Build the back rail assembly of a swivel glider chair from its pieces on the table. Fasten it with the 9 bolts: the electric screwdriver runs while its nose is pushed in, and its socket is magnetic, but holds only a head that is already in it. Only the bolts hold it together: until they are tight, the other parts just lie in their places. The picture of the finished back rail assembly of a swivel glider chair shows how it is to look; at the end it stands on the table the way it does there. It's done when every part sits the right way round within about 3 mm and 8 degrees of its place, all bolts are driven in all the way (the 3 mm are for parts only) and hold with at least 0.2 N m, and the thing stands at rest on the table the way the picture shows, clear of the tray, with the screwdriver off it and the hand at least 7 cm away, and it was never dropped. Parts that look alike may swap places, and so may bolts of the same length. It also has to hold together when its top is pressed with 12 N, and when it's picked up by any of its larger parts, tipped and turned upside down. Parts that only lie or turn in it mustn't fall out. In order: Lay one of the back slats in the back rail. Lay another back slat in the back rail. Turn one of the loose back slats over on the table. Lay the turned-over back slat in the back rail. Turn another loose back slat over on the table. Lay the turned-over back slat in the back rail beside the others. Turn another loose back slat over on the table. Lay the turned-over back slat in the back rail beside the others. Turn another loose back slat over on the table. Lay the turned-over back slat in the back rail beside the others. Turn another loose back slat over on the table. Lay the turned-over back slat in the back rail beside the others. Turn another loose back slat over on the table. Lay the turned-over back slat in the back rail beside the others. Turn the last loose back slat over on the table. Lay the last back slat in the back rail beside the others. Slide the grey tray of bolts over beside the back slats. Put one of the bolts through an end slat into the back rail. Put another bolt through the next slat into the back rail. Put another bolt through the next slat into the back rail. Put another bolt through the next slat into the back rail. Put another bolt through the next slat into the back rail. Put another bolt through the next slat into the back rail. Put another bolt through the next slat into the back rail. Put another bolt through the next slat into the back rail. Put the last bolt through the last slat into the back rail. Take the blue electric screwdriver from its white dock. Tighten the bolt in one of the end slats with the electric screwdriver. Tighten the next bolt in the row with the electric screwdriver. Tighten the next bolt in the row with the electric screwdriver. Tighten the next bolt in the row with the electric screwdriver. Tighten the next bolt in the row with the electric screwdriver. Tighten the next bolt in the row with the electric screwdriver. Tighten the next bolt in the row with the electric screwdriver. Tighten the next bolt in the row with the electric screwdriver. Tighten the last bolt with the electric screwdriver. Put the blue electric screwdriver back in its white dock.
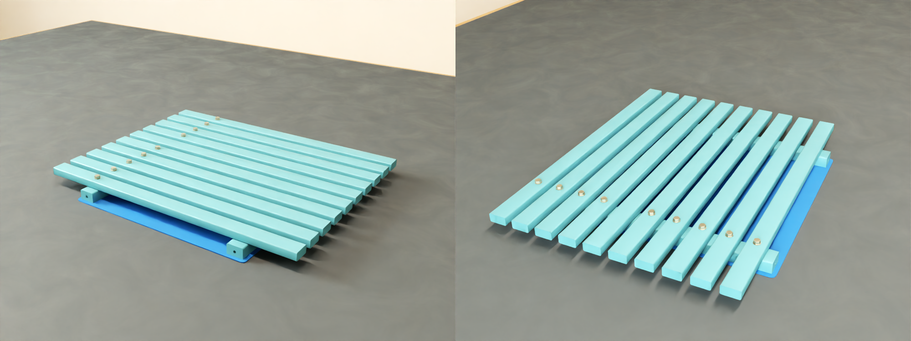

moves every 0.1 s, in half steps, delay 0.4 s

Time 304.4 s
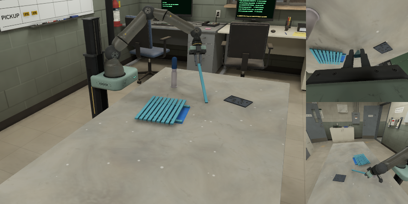C525 R577645698504586449600500507017e494562752

R498580518533500502500
R499564510527500501500
R500552507523500502500
R501544504520500501500
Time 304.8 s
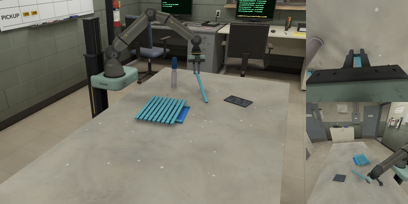C525 R576665707502597475600500507017e498564744

R502538503514500500500
R500524500509500499500
R500512500
hold
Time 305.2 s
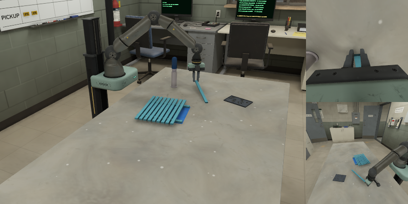C525 R576679709500600495600500507017e503569735

R498500501501500502500
hold
hold
hold
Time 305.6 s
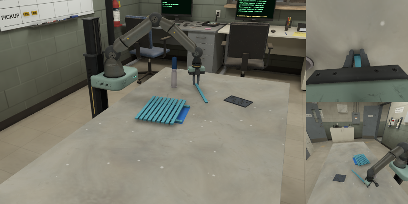C525 R576683710501600500600499507017e505572730

hold
hold
R500500500500500500533
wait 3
R502492499
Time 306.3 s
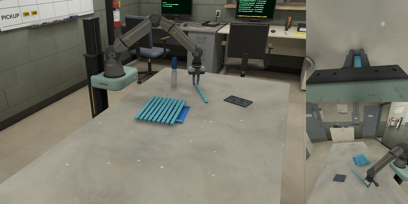C525 R576683710500600501600500507017e505572730

R501474497
R501460480
R503460450
R507466423
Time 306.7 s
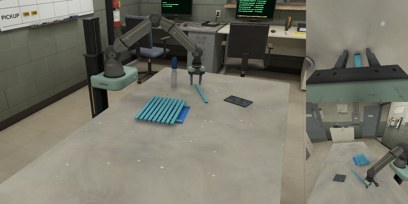C525 R576683710500600501600500507050e505572730

R507470413
R507474421
R504480437
R503488457
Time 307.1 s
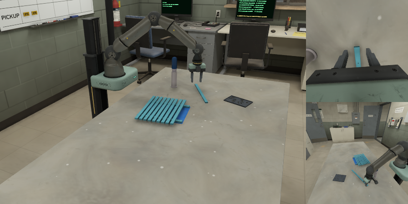C525 R577676704500600500600500507050e503569728

R501496480
hold
hold
R500500500
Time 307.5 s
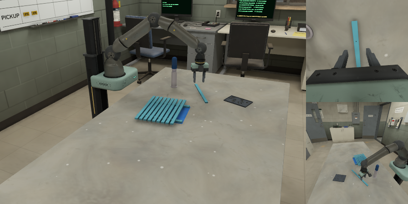C525 R578670687500600501600500507050e504570719

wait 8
R500508500
R499524503
R499538506
R498544508
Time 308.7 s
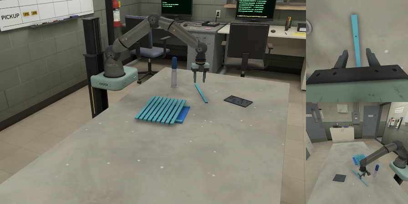C525 R578669685500600501600500507050e504571718

R499542506
R499534503
R500524500
R500514500
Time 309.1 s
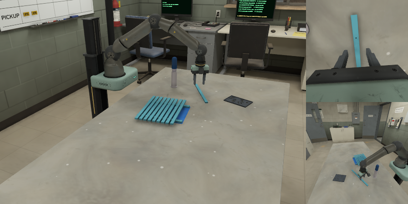C525 R578674685500600501600500507050e505573718

R500508500
hold
hold
R500500500500500500461
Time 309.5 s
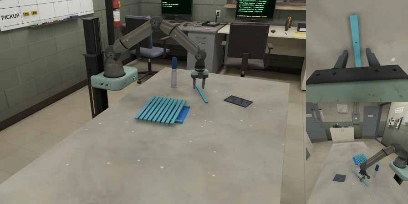C525 R578682686500600501600500507050e507576718

hold
hold
hold
hold
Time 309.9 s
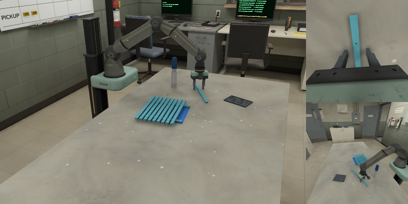C525 R578683686500600501600500507050e508576717

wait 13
R499492498
R499474498
R496456486499504498500
R488450460500510500500
R478454435500514500500
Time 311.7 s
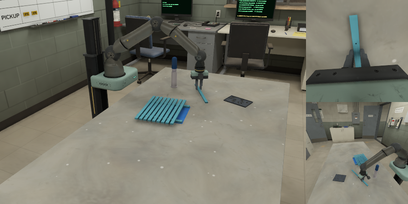C525 R578683686500600501600500507017e508576717

R474468418500518500500
R470480412500520500500
R471492409501520502500e497508463
R469496407500520500500
